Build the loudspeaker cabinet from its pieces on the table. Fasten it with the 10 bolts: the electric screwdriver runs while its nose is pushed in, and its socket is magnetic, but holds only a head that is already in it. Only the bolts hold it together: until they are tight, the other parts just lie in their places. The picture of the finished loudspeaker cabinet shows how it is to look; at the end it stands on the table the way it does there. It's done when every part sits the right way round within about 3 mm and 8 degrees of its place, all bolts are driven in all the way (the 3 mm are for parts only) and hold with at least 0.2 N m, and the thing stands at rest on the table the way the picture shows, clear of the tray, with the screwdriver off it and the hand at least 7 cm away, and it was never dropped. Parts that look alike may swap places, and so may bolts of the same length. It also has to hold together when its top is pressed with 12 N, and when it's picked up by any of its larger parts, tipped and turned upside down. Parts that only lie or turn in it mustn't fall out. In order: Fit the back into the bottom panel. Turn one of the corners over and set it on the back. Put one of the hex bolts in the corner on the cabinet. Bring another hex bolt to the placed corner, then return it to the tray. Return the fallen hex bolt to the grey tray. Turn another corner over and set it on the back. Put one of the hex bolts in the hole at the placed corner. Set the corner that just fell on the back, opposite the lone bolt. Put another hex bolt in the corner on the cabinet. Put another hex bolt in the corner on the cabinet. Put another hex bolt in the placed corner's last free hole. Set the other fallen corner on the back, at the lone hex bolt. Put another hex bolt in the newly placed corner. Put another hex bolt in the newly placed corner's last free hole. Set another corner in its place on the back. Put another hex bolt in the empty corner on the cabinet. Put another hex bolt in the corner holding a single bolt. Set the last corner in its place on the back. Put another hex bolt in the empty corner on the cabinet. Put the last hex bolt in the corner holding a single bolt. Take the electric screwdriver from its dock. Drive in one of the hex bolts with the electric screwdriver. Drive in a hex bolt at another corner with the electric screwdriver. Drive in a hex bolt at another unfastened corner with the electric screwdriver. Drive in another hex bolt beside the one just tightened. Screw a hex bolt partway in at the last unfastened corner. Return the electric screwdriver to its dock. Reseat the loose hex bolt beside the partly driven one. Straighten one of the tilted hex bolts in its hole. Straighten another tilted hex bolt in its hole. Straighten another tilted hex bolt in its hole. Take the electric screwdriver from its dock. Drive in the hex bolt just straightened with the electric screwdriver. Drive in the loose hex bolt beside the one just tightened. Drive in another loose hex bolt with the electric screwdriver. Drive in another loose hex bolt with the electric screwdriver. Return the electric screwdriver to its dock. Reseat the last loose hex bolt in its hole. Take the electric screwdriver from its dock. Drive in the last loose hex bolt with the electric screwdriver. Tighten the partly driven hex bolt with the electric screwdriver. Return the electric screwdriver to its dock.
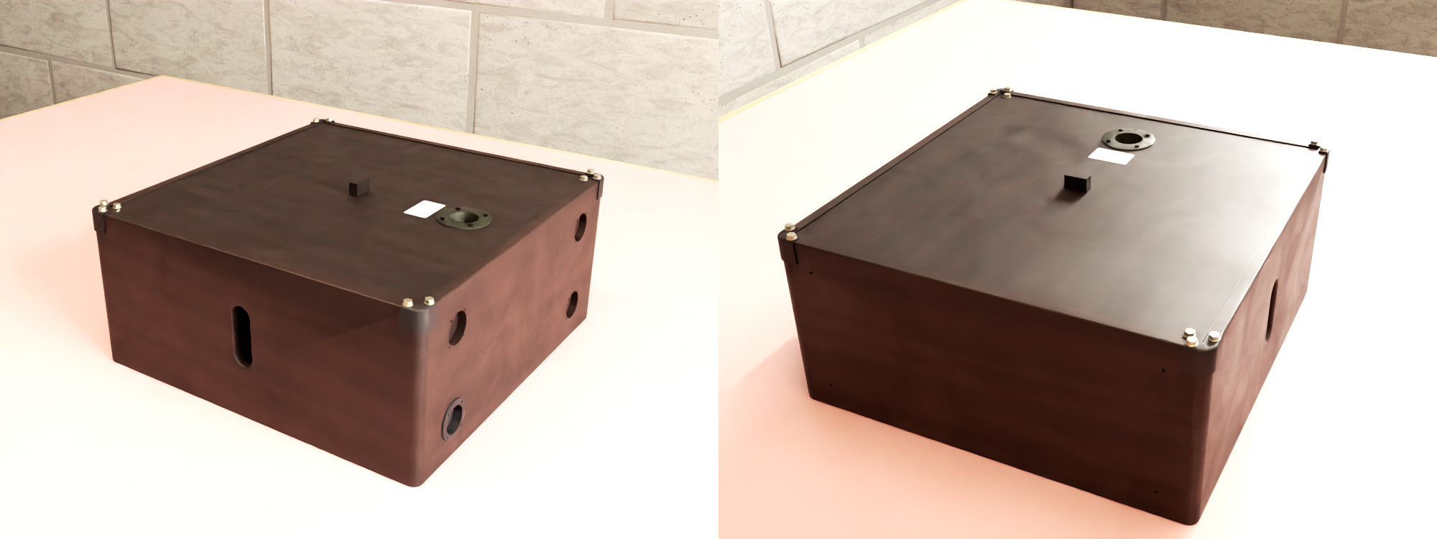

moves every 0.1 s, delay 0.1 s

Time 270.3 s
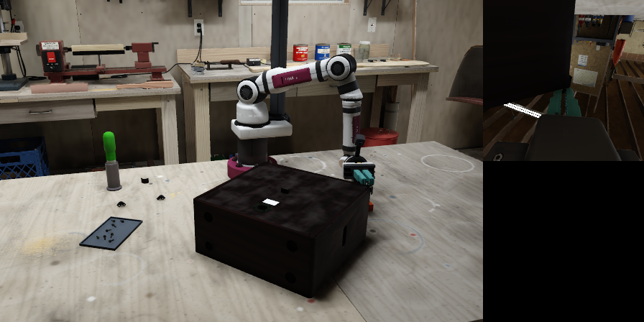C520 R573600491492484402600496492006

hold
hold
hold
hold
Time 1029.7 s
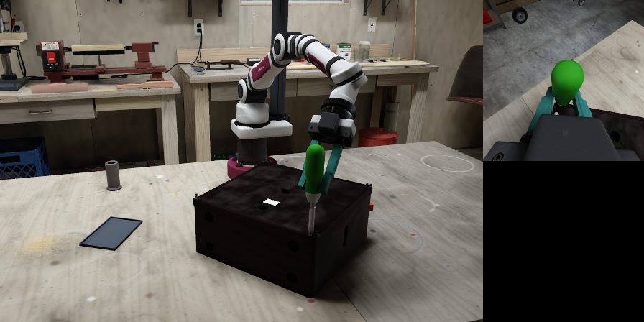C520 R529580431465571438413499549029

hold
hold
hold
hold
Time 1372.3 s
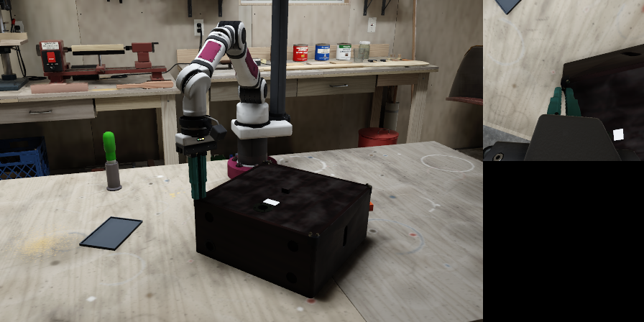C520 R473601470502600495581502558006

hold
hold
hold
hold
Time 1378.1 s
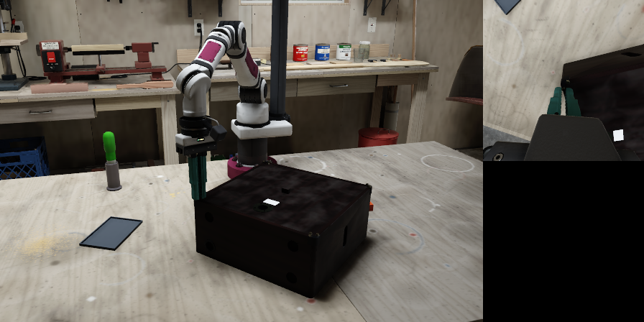C520 R473602470502600495581502558006

hold
hold
R500501500
hold
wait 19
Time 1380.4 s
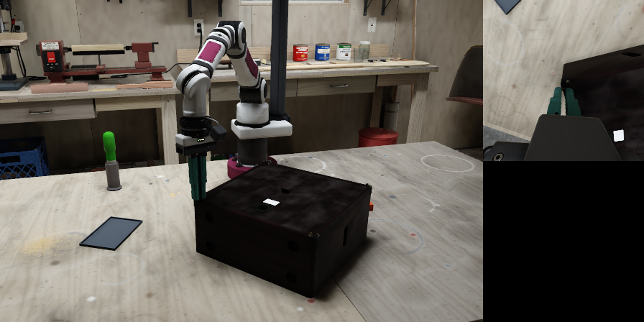C520 R473602470501600494581502558006

hold
hold
hold
hold
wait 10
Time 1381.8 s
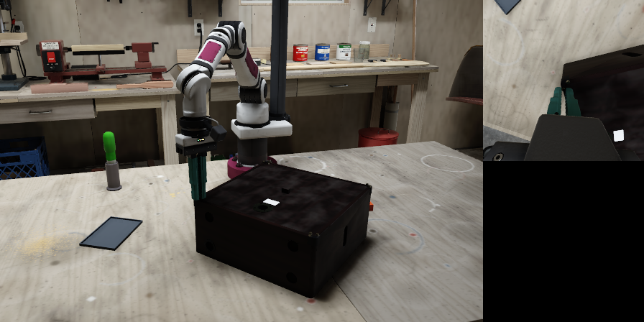C520 R473602470501600494581502558006

hold
hold
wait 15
R500500500500500500515
hold
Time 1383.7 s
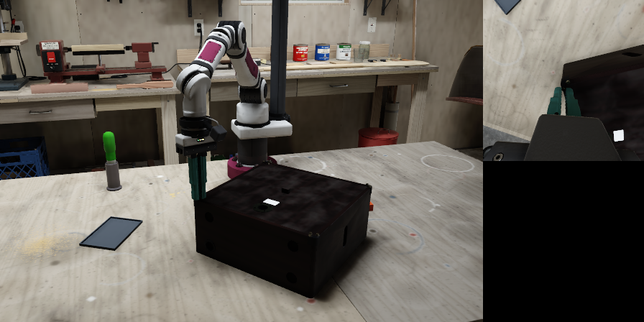C520 R473602470501600494581502558006

R500500500500500500504
hold
hold
hold
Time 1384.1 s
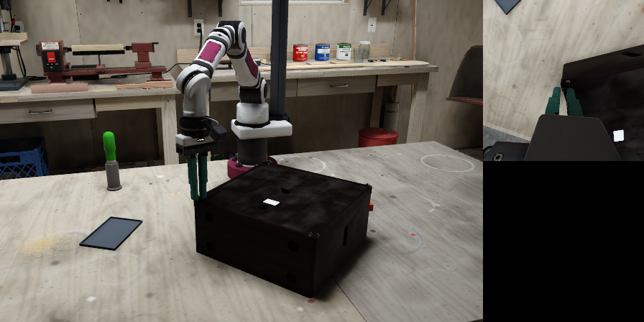C520 R473602470501600494581502558010

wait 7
R500499500
R500498500
R500496500
R500494500
R500494500
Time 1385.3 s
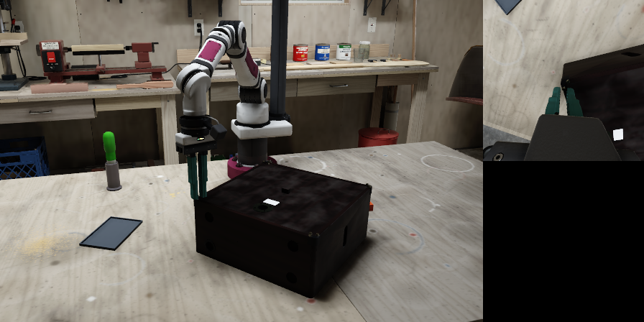C520 R473601470501600494581502558010

R500495499
R500497500
R500499500
hold
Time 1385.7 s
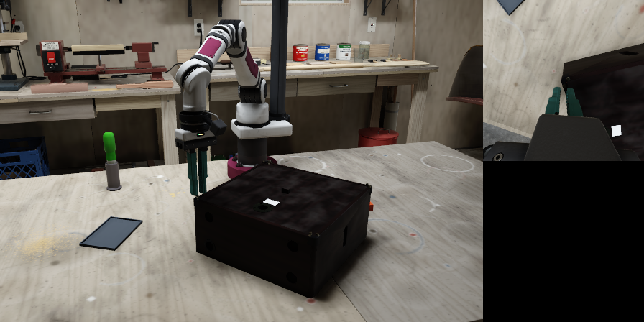C520 R473599470501600494581502558010

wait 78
R500499500
R500496500
R499493501
R497489502
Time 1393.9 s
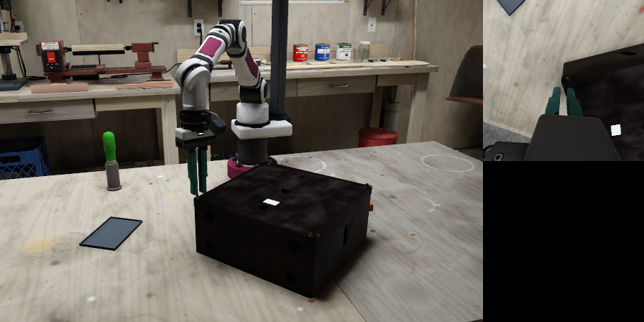C520 R473598470501600494581502558010

R491489506500500502506
R481492512500500505500
R471497519501500507516
R462502527502500509500
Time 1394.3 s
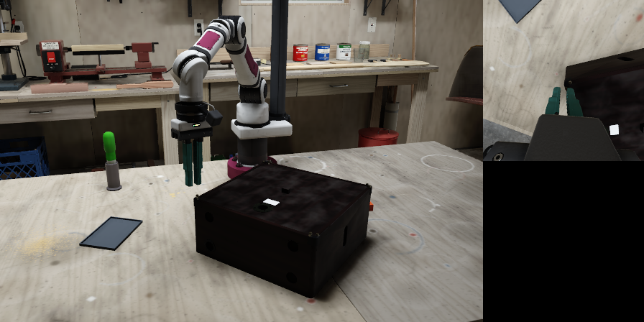C520 R468594473498600494581505558014

R458506533503500510509
R457507535505500511500
R457508536506500511509
R458508538507500511500
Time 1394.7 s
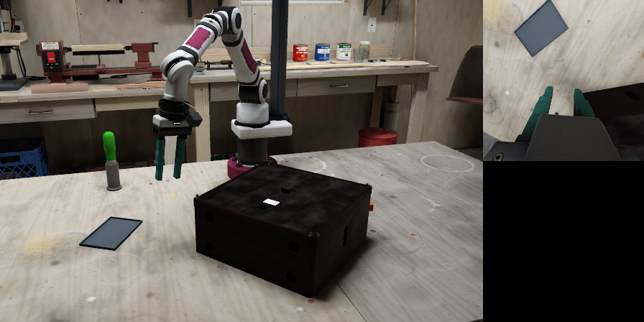C520 R451596486484599498580514559035

R460507540507500510504
R462507541508500510500
R462507542510501510500
R462506544511501509500
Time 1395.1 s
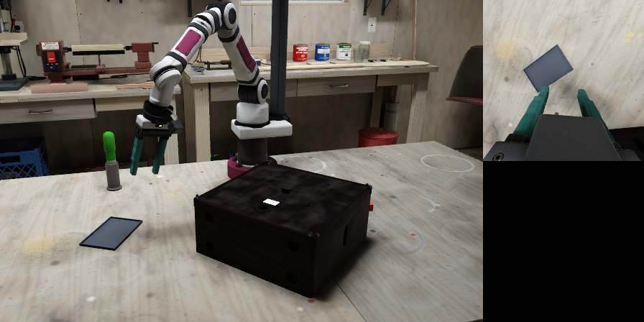C520 R433599503471595507577520560048

R463506546511501508500
R466506546512501507500
R468507547513502506500
R470507549514502506500
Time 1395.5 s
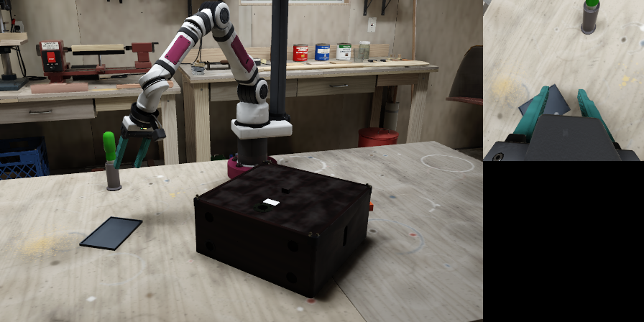C520 R418602522461589521576519563048

R472506551515502505500
R475506552515503504500
R477506551515503503500
R480506548514503501500
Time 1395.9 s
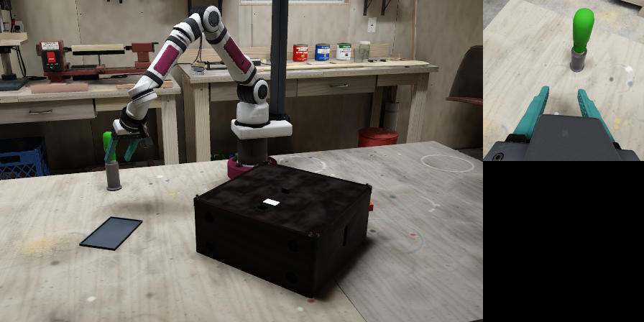C520 R406605543456581540577511563048

R484504540512502501500
R489503528509502501500
R494502516506501500500
R497501507
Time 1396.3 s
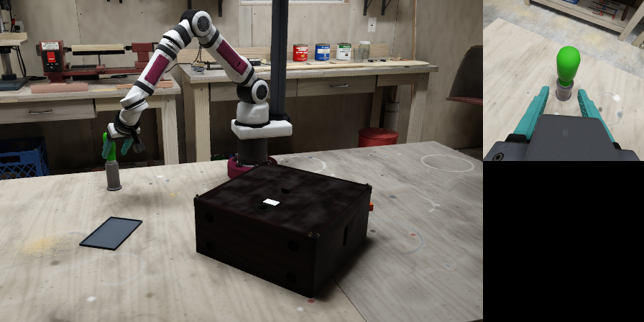C520 R399607560457573554579501562048

hold
R500500500
hold
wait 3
R499501501
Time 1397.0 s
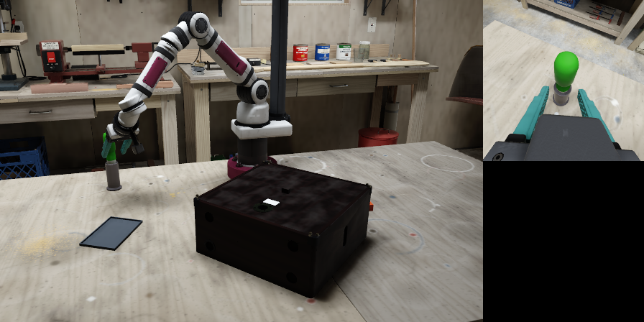C520 R398607562457571555579499562048

R497504504
R494507507
R492509509
R492509510
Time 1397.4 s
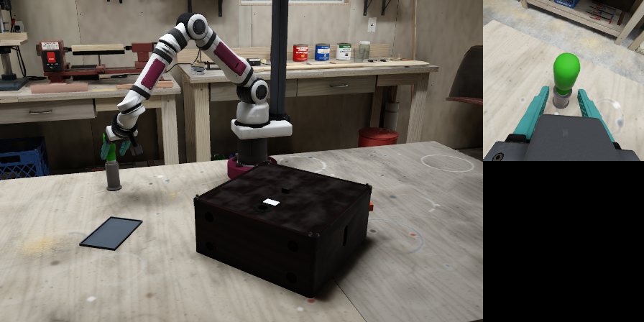C520 R396609564457571556579499562048

R493508510
R495505507
R497503504
hold
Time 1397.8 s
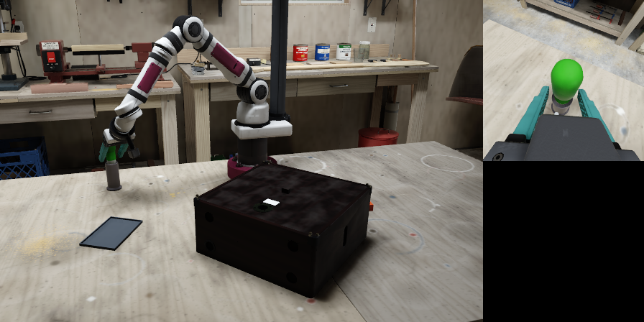C520 R393612568457571556579499562048

hold
R500500500
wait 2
R500500500500501500460
R500500500500501500460
R500500500500500500460
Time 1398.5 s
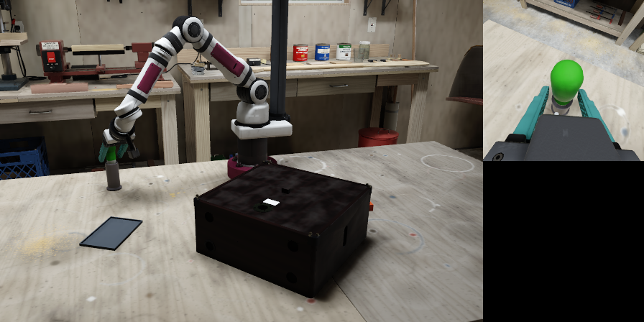C520 R393612568457571556579499561048

R500500500500500500466
hold
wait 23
R500499500
R500497500
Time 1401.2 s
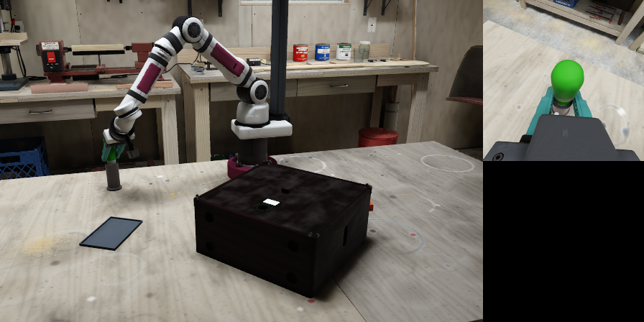C520 R393612568458571556579500561029

R500493500
R500489500
R500484500
R499479500
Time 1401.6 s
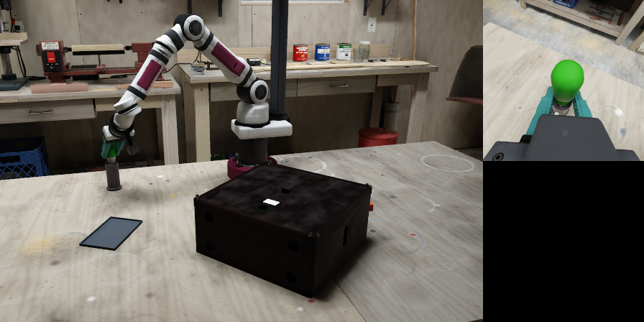C520 R393609568458572556579499561029

R499474500
R500469499
R500465499501500501500
R500463500
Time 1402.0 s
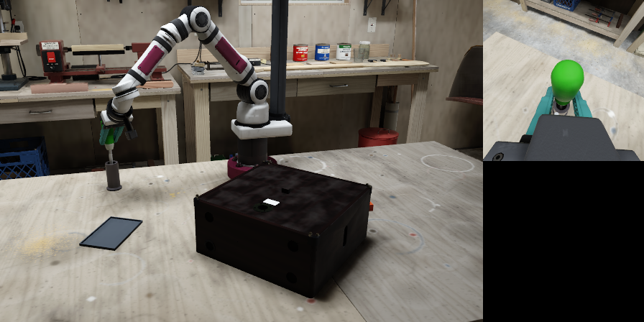C520 R393597568457572555579500561029

R502464495501498500500
R505469487500495500500
R508477476500490500500
R512484465500485499500
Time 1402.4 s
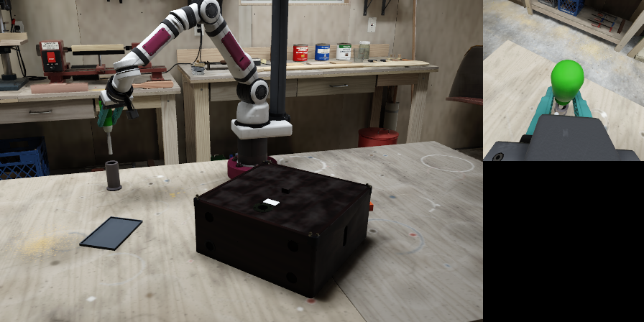C520 R395583564454571553575500566029

R516488458500481499500
R520491453499479499500
R522493452499479499500
R522494453499479499500
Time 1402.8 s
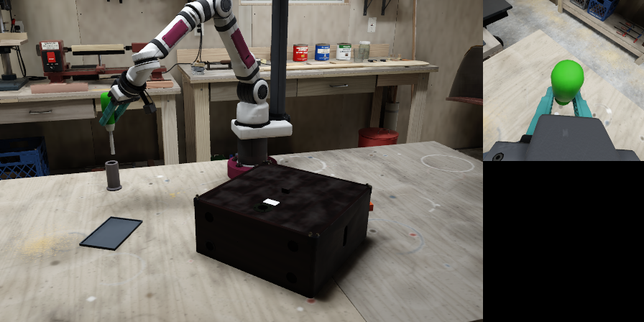C520 R402578545442572538554499584029

R524495453499479499500
R527495452499478499500
R530496452500478499500
R531497454500478499500
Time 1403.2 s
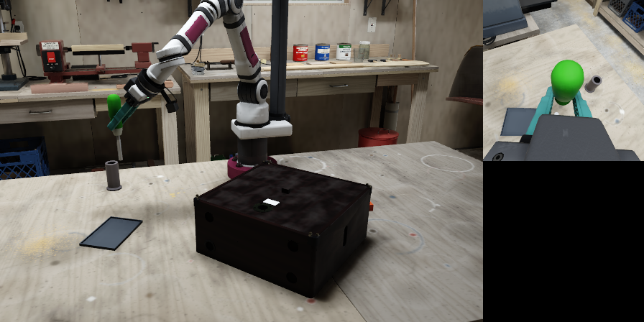C520 R413575525433572517525499597029

R531499456499478499500
R533499455499479499500
R536499455499479499500
R538499457499479500500
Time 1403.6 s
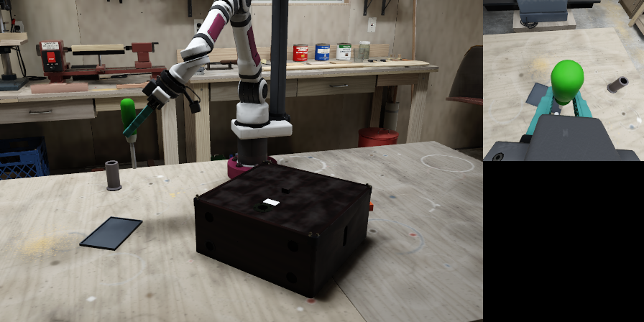C520 R427574505432573496494499600029

R540499460500478500500
R541499462500478500500
R541498463499479500500
R541498463499479500500
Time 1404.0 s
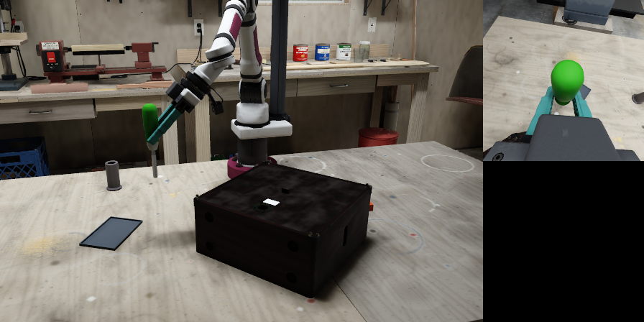C520 R445574488435572475463499593029

R541499465499479500500
R542500467499479500500
R539501472499482500500
R531502479499486500500
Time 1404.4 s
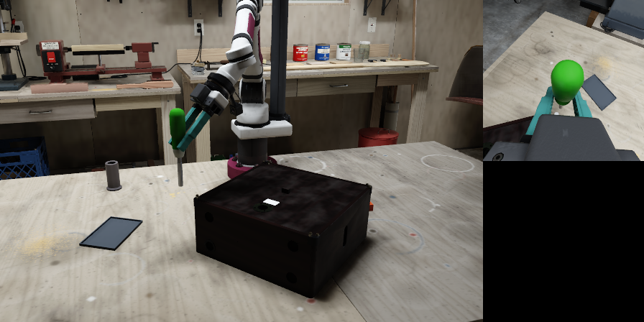C520 R462573474445571456437499578029

R520502487500491500500
R510503494500496499500
R503503499
hold
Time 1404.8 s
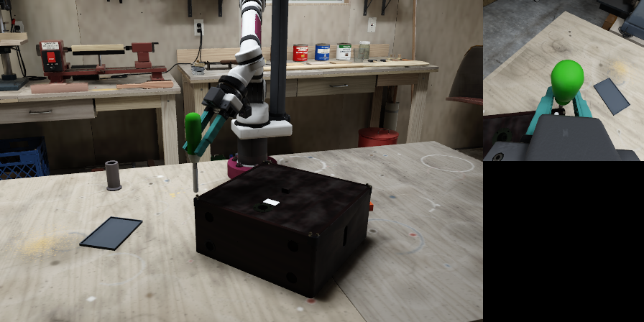C520 R470575469450572451429500571029

R500500500
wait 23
R501500500
R501502500
R501504500
R501504500
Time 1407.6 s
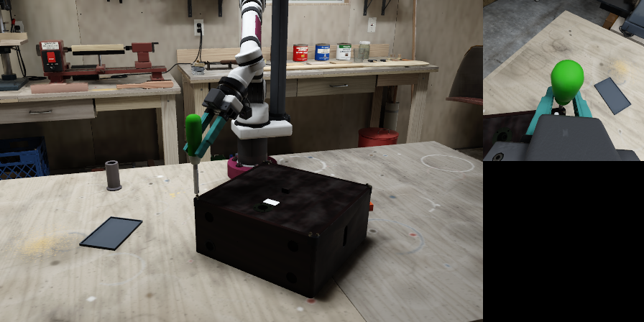C520 R470575469451572451429500571029

R501503500
R500502500
R500502500
hold
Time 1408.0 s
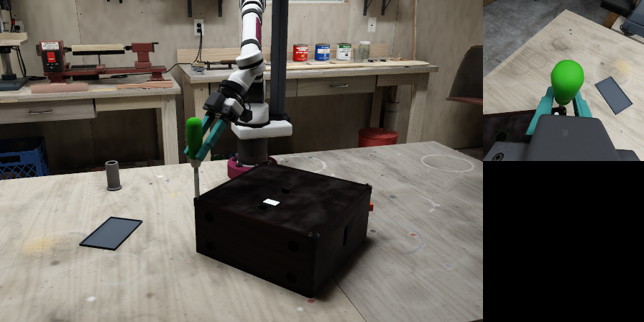C520 R470577469451572451429500571029

R500501501
R500502501
hold
R501503501
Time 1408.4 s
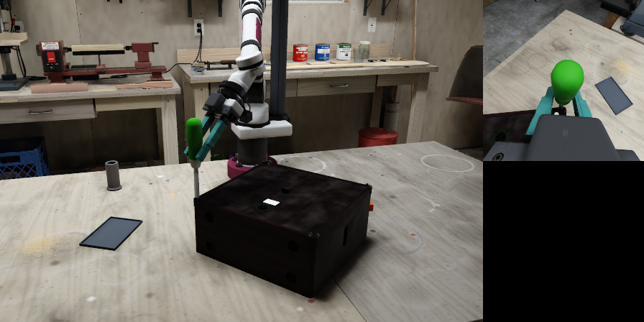C520 R470577469450571450429500571029

hold
R500503500
R500504500
hold
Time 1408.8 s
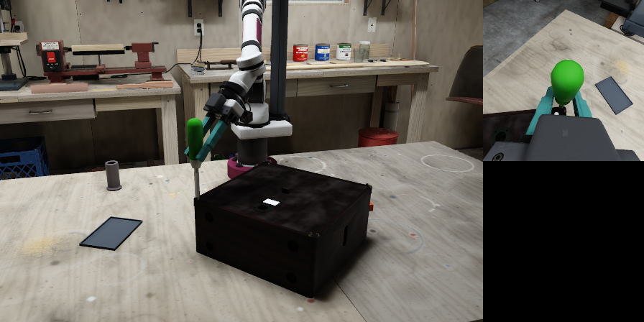C520 R471578469450571450429500571029

hold
R500503500
R499503500
hold
